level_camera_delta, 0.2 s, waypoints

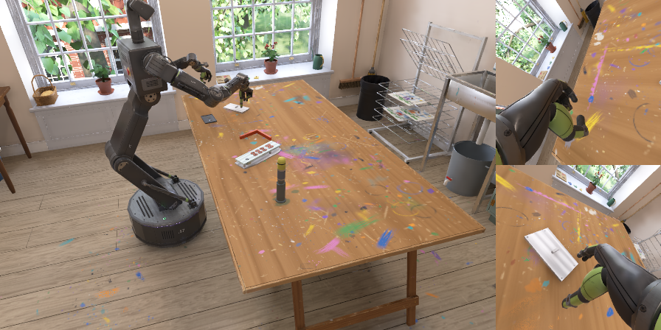R -56 903 2121, -5 100 1, 24 0 97, 94, tips 15 -8 124, 24 101 125, 6 101 125, -10 40 66, -21 39 60. L -316 858 2372, 0 100 0, -54 0 -84, 17, tips 17 -24 106, 17 -69 107, 7 -44 74, -10 -40 66, -21 -39 60. Base. Camera 980, -2 55 84, 100 3 0

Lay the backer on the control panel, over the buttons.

R476508542499520497499t500500500i500500500m500500500r500500501l500500499 L500500500500500500501t500500500i500500500m500500499r500500500l500500500 B500500500
